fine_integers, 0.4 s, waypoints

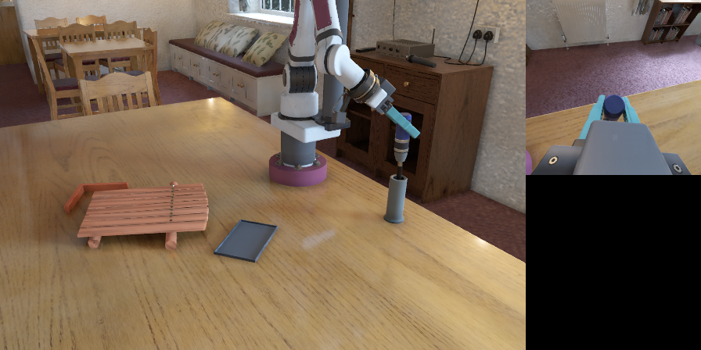R -71 343 228, -71 25 -66, 32 95 0, 30. Camera 664 1038 550, -43 -81 -41, -88 47 -1
-7061,34311,22817,-3753,-22652,-1760,3040

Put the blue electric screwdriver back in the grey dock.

-7180,34186,20735,-3753,-22651,-1759,2439
